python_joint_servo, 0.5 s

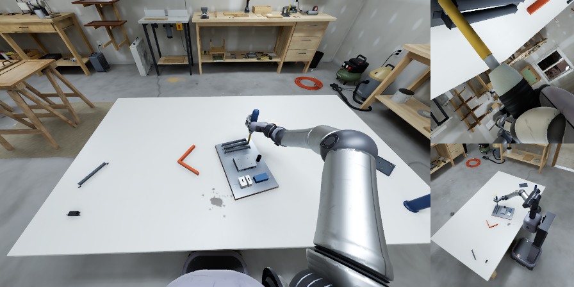R joints 107 27 13 68 -82 49 -62, 708 -190 917, 100 2 -8, -4 99 -16, 0, tips 14 56 98, 17 61 105, 4 31 102, -10 43 100. Torso joints 737. Base. Head 0 50. Camera 129 -2 1406, 65 0 -76, 0 -100 0
arm.servo_j([1.871, 0.467, 0.235, 1.183, -1.430, 0.853, -1.081])
arm.gripper.move(0.000)
arm.move_thumb(0.014, 0.056, 0.098)
arm.move_index(0.017, 0.061, 0.105)
arm.move_middle(0.004, 0.031, 0.102)
arm.move_ring(-0.010, 0.043, 0.100)
torso.move(0.737)
base.move(0.000, 0.000, 0.000)
head.move(-0.001, 0.866)

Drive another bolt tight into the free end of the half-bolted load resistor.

arm.servo_j([1.851, 0.461, 0.237, 1.161, -1.431, 0.857, -1.071])
arm.move_thumb(0.015, 0.066, 0.092)
arm.move_index(0.017, 0.052, 0.103)
arm.move_middle(0.004, 0.030, 0.101)
arm.move_ring(-0.010, 0.044, 0.100)
